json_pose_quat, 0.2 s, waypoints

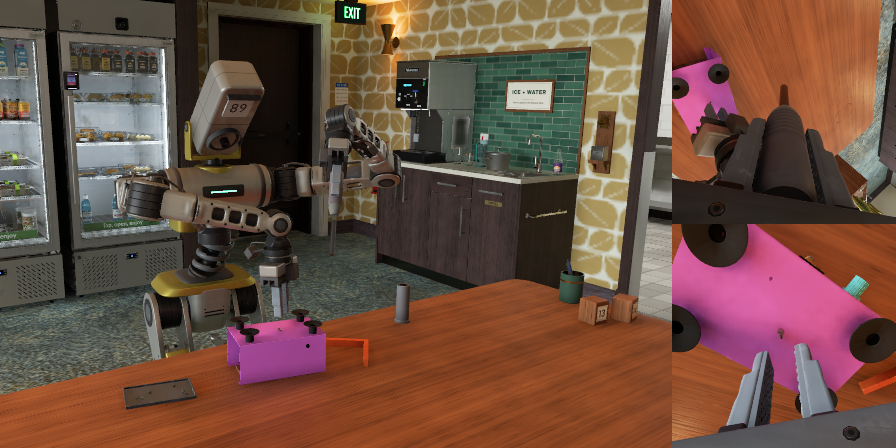R 421 16 916, 5 3 -100, -61 79 0, 20. L 457 140 1189, 45 -34 -83, 71 -43 56, 32. Base. Camera 1692 -629 1411, -83 52 -20, 53 85 2
{"right": {"position": [0.421, 0.016, 0.916], "rotation": [0.030, -0.323, 0.946, 0.008], "gripper": 0.020}, "left": {"position": [0.457, 0.140, 1.189], "rotation": [0.268, 0.837, 0.462, 0.121], "gripper": 0.032}, "base": [0.000, 0.000, 0.000]}

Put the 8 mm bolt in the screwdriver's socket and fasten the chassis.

{"right": {"position": [0.421, 0.017, 0.921], "rotation": [0.006, -0.323, 0.946, -0.001]}, "left": {"position": [0.456, 0.140, 1.190], "rotation": [0.269, 0.837, 0.462, 0.122], "gripper": 0.022}, "base": [0.001, 0.000, 0.000]}
